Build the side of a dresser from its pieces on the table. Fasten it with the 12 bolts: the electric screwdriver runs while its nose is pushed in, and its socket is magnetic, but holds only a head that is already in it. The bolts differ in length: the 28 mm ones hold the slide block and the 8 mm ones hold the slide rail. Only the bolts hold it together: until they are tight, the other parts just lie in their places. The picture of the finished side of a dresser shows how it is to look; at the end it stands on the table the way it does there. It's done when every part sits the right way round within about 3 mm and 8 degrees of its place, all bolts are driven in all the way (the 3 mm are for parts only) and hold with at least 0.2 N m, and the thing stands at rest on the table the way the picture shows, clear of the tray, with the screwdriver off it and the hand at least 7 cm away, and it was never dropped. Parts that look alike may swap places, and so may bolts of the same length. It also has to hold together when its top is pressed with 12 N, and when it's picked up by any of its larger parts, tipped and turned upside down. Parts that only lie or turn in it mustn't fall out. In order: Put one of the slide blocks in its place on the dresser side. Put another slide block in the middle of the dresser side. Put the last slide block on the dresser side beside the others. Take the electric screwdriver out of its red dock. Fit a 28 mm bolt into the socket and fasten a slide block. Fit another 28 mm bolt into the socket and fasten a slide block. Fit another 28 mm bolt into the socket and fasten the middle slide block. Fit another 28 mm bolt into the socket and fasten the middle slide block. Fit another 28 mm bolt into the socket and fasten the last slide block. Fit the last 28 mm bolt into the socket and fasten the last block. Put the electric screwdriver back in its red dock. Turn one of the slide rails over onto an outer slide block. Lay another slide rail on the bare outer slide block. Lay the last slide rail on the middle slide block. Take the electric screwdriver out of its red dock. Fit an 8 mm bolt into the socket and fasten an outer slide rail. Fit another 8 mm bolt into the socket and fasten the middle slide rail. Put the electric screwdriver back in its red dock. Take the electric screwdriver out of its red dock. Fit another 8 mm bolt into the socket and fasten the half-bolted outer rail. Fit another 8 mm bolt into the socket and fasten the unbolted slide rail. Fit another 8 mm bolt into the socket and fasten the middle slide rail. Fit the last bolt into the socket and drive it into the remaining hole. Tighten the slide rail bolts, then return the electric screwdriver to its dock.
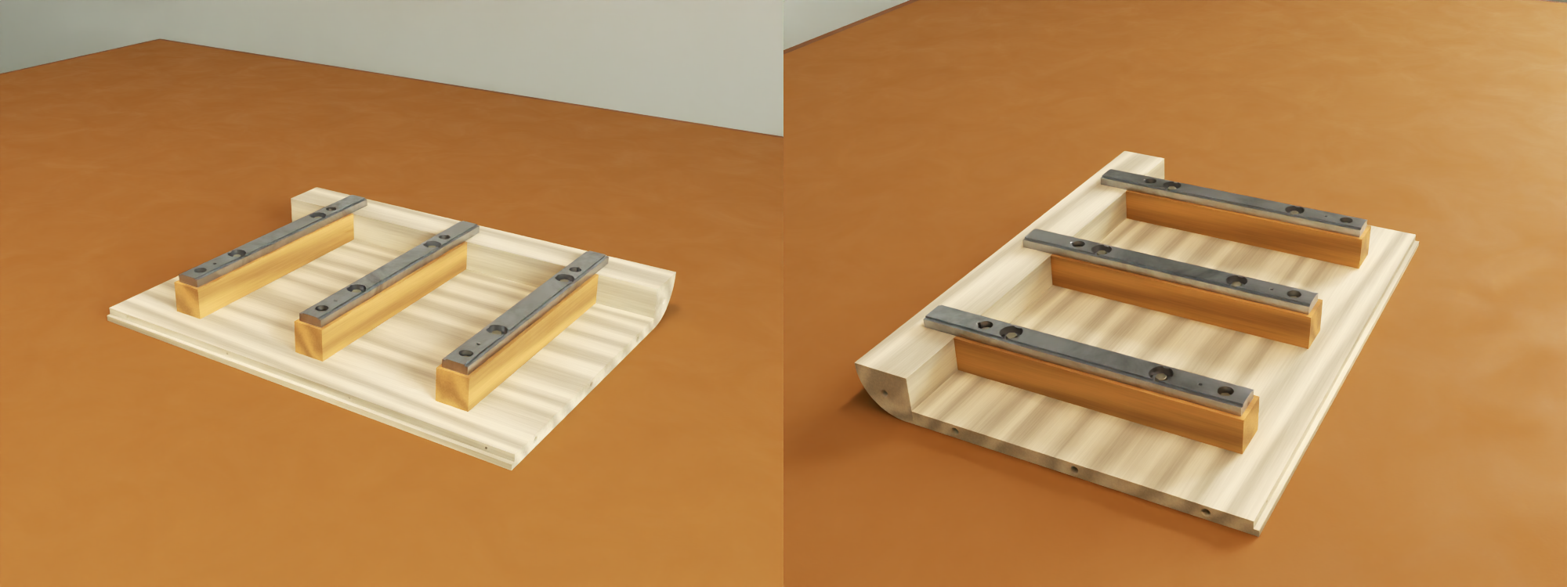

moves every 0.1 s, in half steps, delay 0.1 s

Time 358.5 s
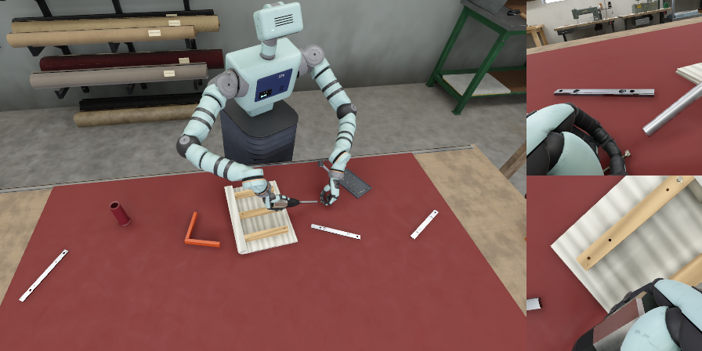C549 R527726412588540525463592485027t512519604i518558605m504559606e435684447 L568746429447582479464501593000t515466590i516456591m506462553e603704532

hold
hold
R501494503
hold
Li502510493
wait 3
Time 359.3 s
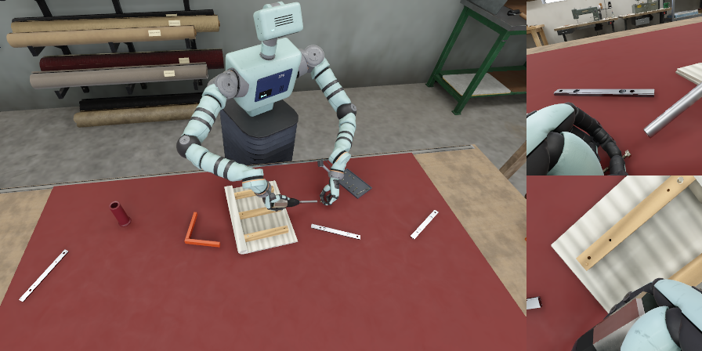C549 R526726412588540526463592485027t512519604i518558605m504559606e435684447 L568746429447582479464501593000t515466590i516456591m506462553e603704532

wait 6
R500494504
R502496505
R506500507
R508502510
R510502511
R511502509
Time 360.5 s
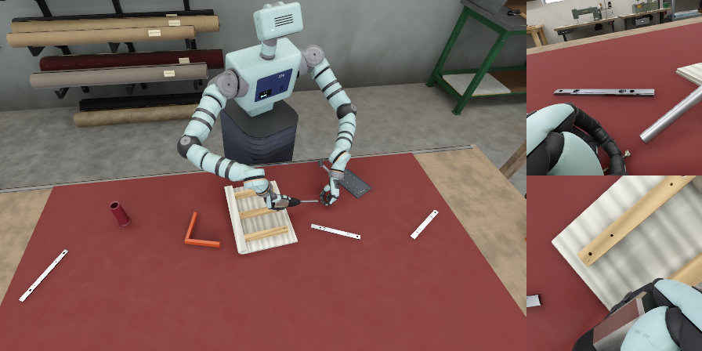C549 R528727413588540526463592485027t512519604i518558605m504559606e435685447 L568746429447582479464501593000t515466590i516456591m506462553e603704532

R507500508
R504498506 L501494503
hold
L500494504
hold
